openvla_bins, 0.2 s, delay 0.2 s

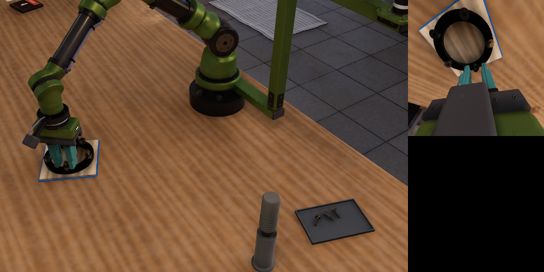R -337 62 1123, 0 78 63, 99 10 -12, 26. Camera 802, 0 -78 -63

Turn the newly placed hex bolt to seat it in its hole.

127 127 128 128 68 80 66
